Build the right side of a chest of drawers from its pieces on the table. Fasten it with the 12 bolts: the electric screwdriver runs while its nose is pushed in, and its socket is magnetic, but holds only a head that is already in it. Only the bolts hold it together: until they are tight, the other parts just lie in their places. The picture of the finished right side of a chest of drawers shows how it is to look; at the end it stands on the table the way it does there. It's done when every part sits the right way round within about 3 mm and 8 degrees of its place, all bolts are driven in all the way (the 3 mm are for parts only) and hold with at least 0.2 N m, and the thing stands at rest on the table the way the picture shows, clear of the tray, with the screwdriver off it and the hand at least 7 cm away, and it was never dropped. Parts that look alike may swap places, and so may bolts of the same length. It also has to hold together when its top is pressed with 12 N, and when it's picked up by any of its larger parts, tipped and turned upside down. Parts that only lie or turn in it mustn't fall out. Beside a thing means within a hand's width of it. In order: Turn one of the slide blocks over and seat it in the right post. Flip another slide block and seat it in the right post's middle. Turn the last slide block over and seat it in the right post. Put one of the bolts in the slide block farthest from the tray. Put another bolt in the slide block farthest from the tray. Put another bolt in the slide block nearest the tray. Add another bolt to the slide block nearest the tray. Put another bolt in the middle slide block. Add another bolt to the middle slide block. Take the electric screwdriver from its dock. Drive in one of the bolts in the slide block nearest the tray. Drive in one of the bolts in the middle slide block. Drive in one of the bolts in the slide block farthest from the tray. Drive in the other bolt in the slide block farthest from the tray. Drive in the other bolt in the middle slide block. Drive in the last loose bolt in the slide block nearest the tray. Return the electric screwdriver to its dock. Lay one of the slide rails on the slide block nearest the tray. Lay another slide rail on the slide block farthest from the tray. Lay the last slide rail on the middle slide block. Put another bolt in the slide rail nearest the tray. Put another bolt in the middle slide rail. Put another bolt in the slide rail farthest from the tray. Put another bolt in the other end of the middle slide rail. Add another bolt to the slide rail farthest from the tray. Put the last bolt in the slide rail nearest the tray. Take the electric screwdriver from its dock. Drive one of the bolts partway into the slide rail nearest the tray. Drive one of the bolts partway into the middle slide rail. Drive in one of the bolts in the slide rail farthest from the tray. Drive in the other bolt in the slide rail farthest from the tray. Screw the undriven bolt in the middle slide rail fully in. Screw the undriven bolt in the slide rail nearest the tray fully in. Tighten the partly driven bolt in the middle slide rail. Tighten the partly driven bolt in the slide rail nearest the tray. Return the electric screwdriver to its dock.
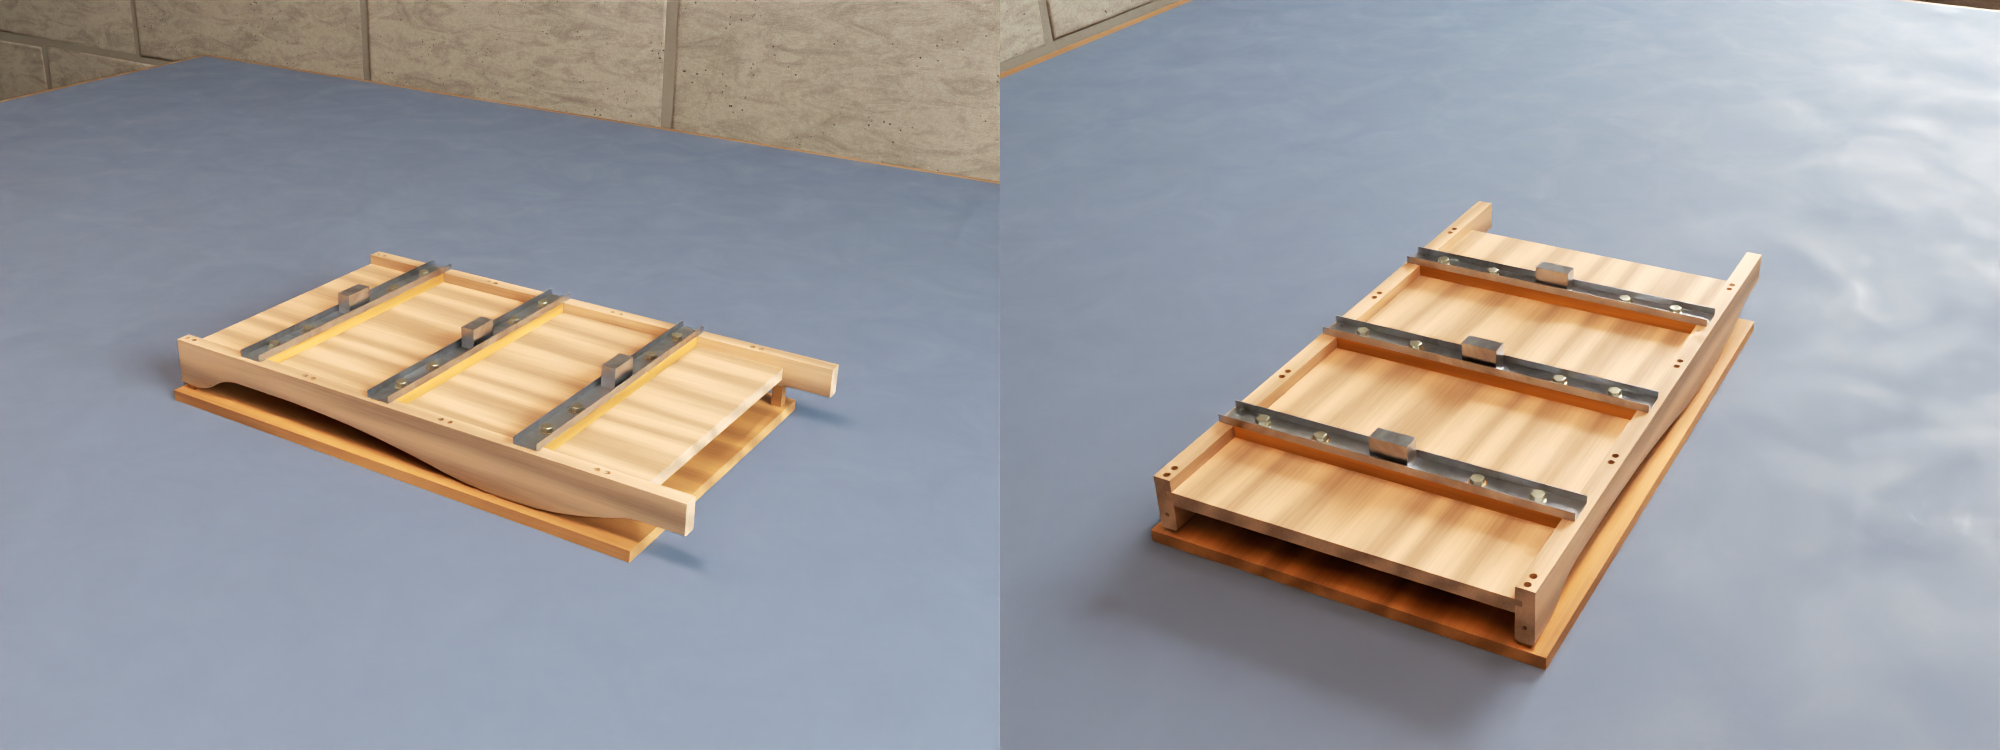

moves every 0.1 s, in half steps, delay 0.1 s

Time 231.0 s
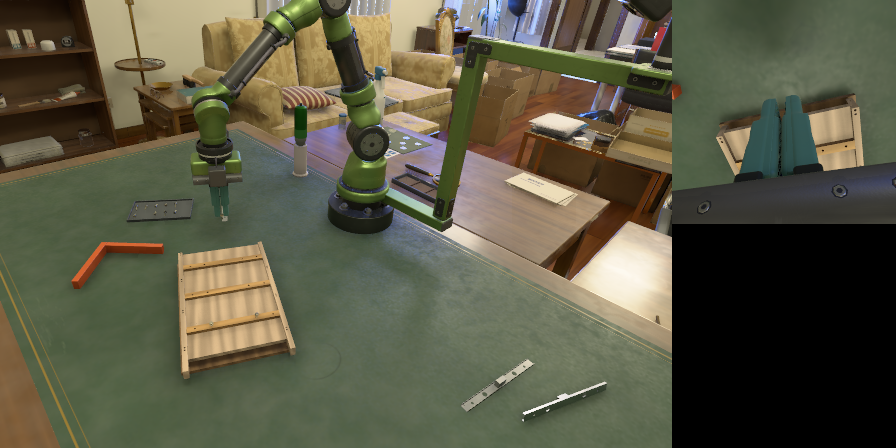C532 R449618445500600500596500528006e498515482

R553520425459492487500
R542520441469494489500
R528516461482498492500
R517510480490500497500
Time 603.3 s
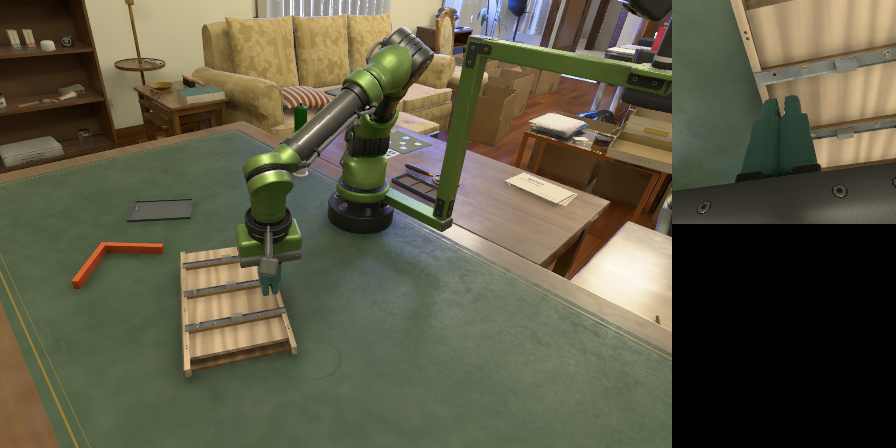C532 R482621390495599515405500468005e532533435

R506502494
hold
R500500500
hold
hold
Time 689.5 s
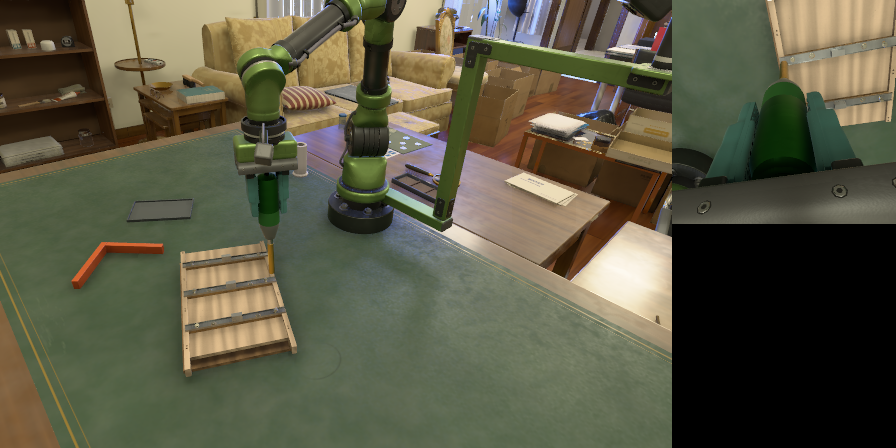C532 R479594411501600500405501467038e524513469

hold
hold
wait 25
R494500499
R488504497
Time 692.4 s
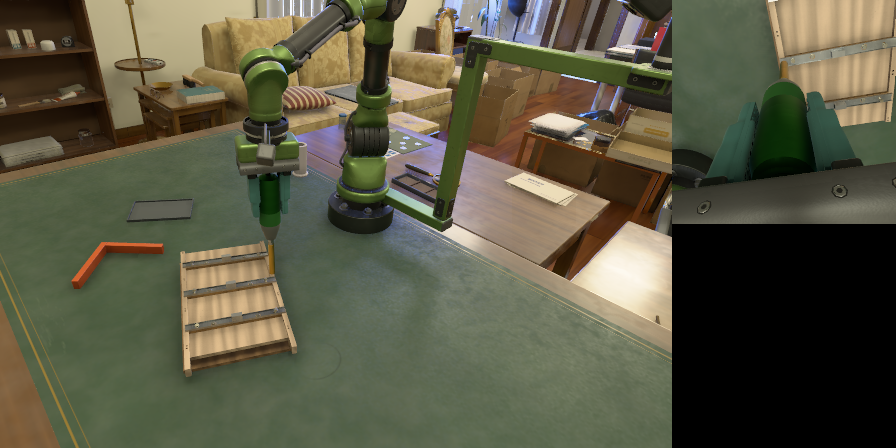C532 R479594411501600500405501467038e524512470

R486508496e493504489
R487512495
R492510498
R497508501
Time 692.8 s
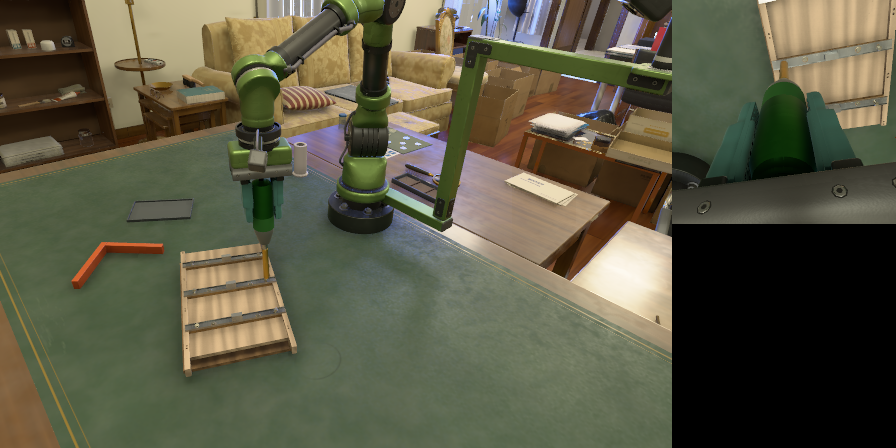C532 R476596410501600500405501467038e523513467

R499506502
R501506503
R501510503
R501510503
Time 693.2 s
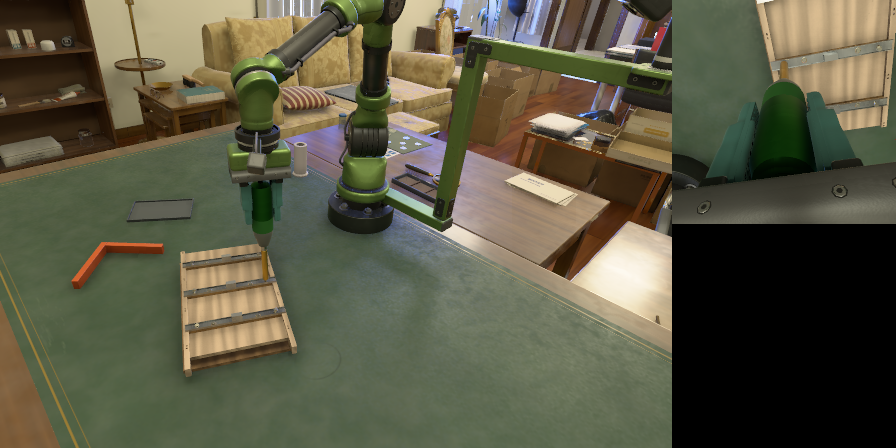C532 R476597410501600500405501467038e523514466

R501512503
R502512501
R502510501
hold
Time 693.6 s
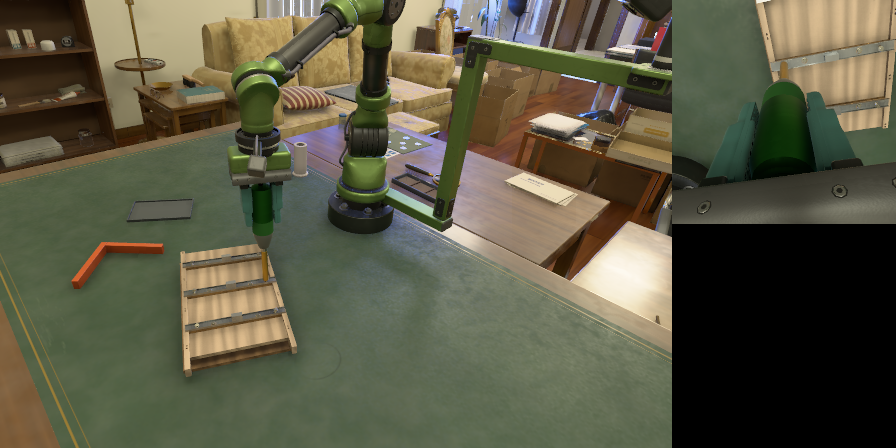C532 R476598410501600500405501467038e523514466

R501508503
hold
R501510503
hold
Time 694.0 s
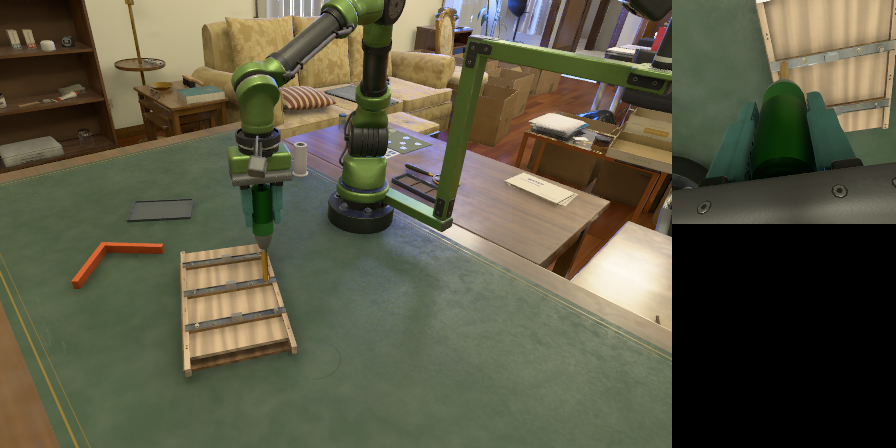C532 R476598410501600499405501467038e523514466

R501508503
R502506501
R502504501
hold
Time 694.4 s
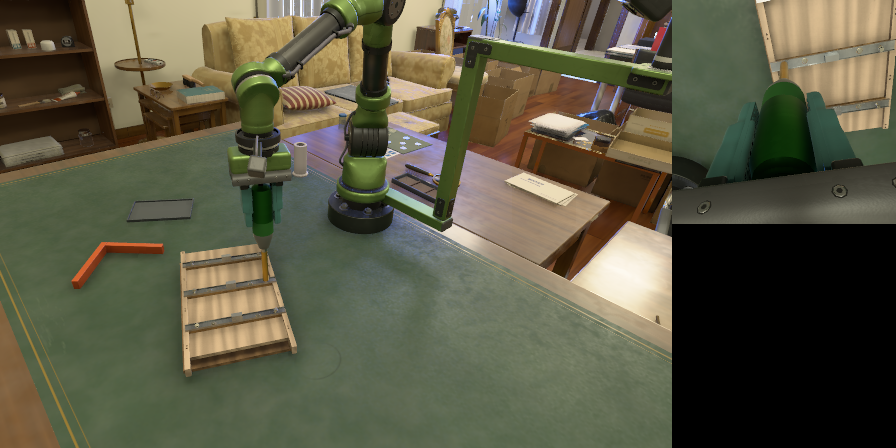C532 R476598410501600499405501467038e523514466

hold
hold
hold
hold
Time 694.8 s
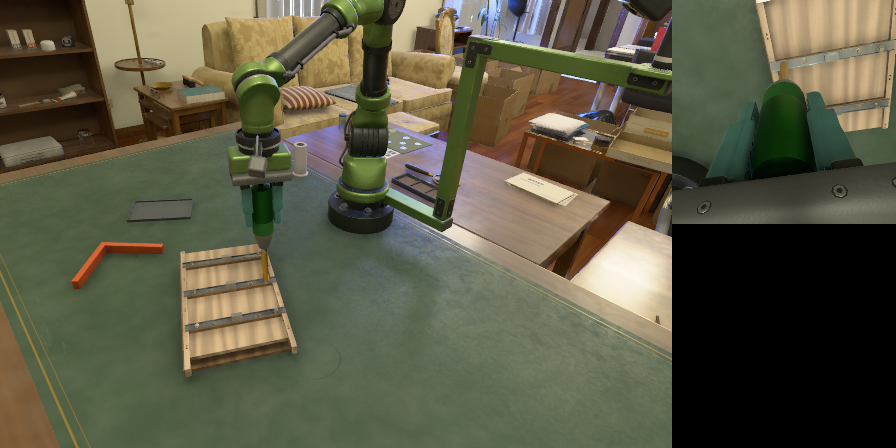C532 R476598410501600499406500467038e523514466

hold
hold
hold
R501504503
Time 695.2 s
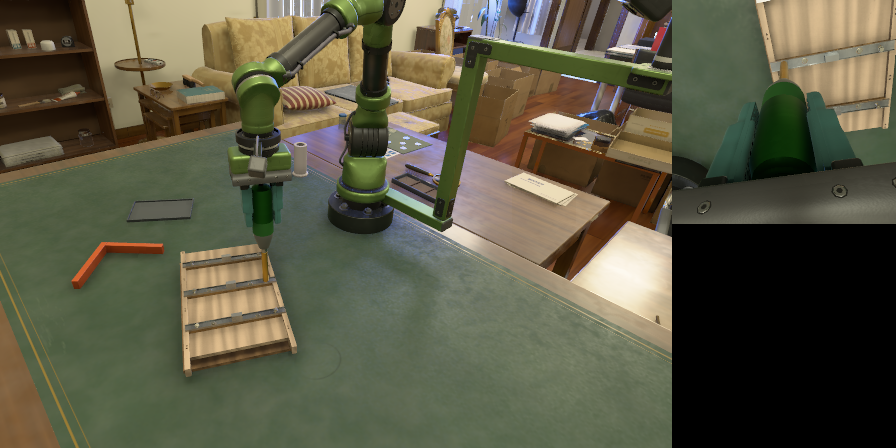C532 R476598410501600499406500467038e523514466

R502502501
R502500501
R502500501
R500500500
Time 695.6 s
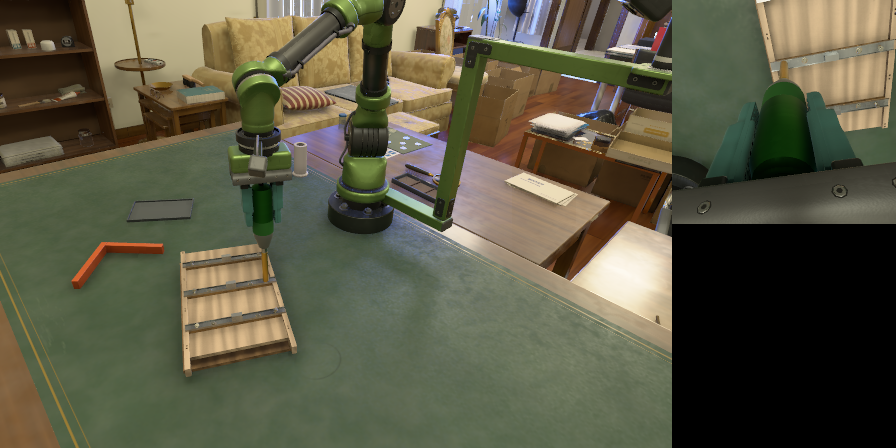C532 R476598410501600499406500467038e523514466

hold
hold
hold
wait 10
R497502501
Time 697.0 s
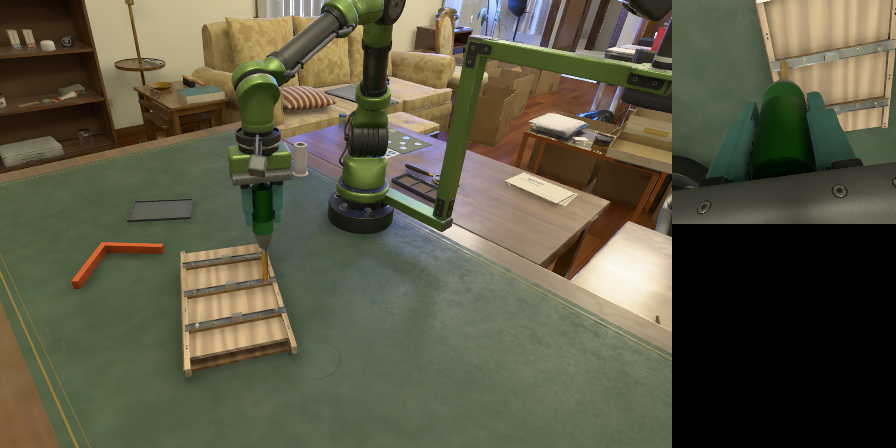C532 R476598410501600500405500467038e523514466

R494502499503500495500
R488504497503500490500
R486504496504500489500
R484504495505500487500
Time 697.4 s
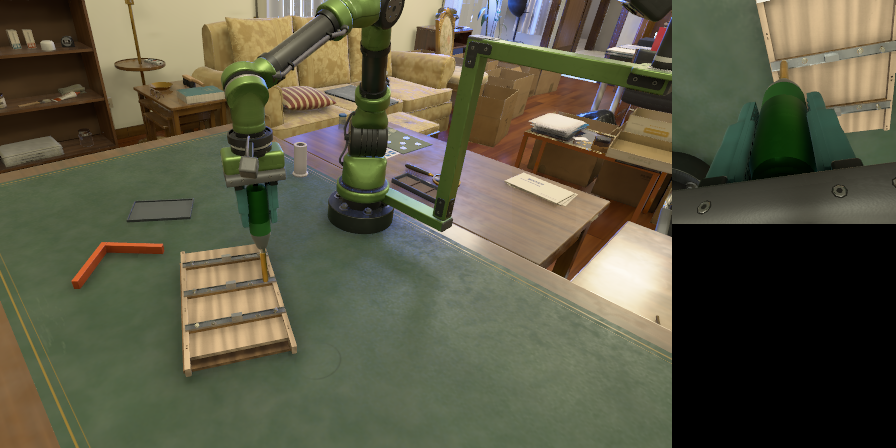C532 R474598410506600501406506467038e522515463

R481506493506500485500
R478506494507500483500
R476508493508500482500
R476508493507500481500
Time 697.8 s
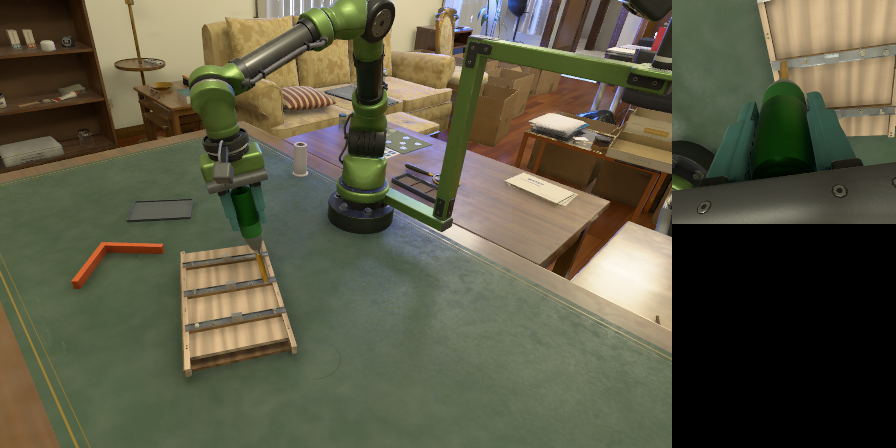C532 R470599408519598506407520468038e517519454

R478510494507500481500
R478510494507500483500
R480510495507500483500
R480510495507500483500
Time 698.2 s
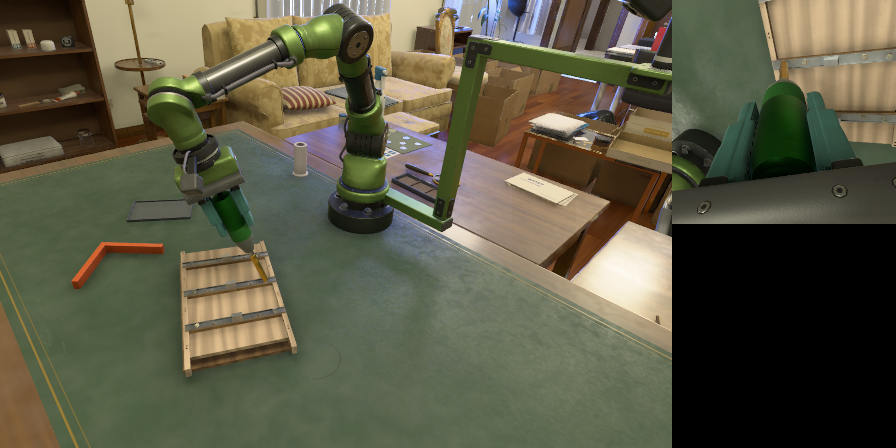C532 R465600406533594510411535470038e508526446

R481510493506500485500
R484506495505498487500
R490500497504498493500
R498490496
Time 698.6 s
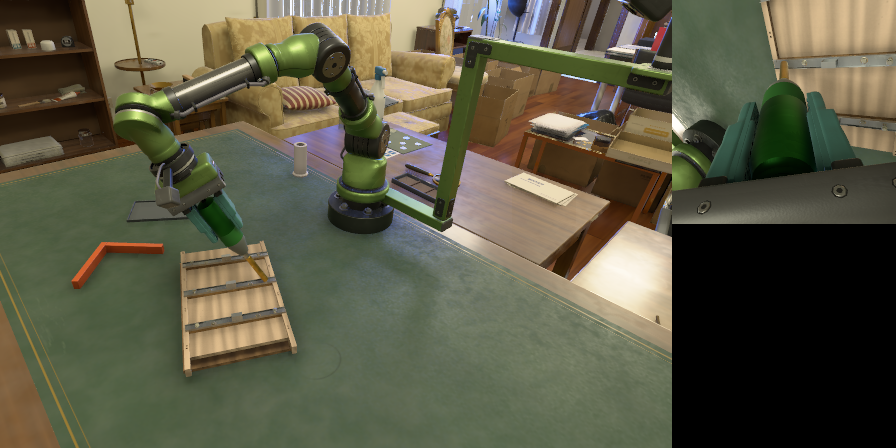C532 R461601405544589514416546471038e499533441

R507480492501500503500
R521472484497500510500
R537470476492500521500
R554472467490500529500
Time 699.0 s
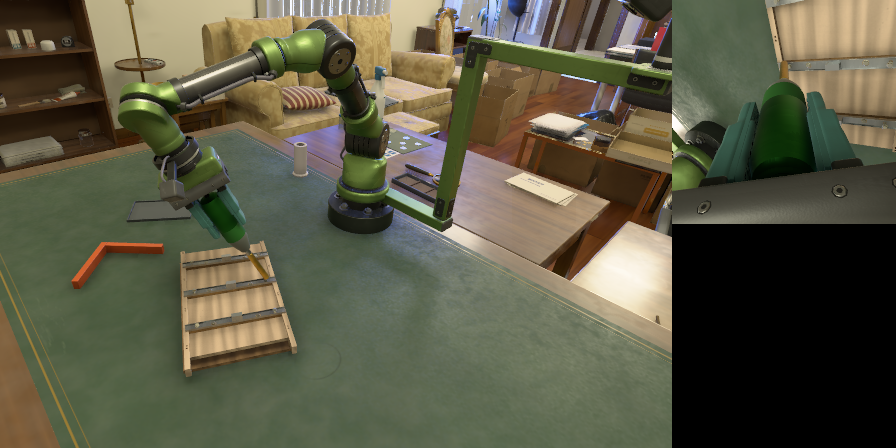C532 R464597403539591513414541470038e501532442

R567478461487500534500
R571484458486500536500
R567490461489500535500
R555494470490500529500
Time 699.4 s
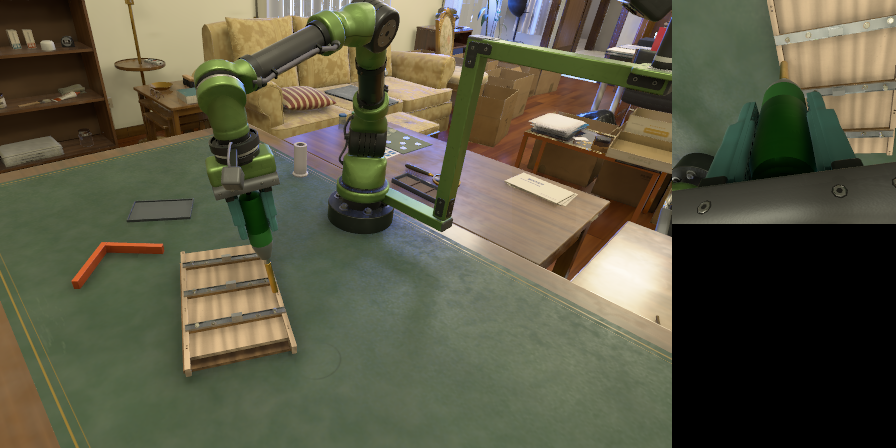C532 R479594394513599504406514468038e518522449

R535498479493500519500
R519498488497502510500
R507498495
R503498499
